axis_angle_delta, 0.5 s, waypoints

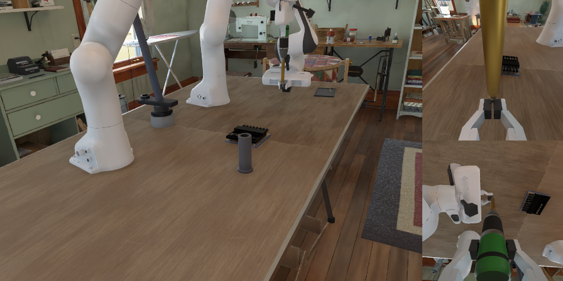R 445 243 1109, 0 0 -100, 14 -99 0, 35. L 442 255 895, 9 -97 -24, -100 -10 0, 3. Camera 875 -1063 1251, -47 79 -39, 87 49 -6

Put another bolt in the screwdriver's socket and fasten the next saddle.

right position: 0.0 0.0 -0.7; rotation: 0.08 -0.12 0.99 0.8; gripper: 2.5
left position: 0.0 0.0 0.0; gripper: 0.0
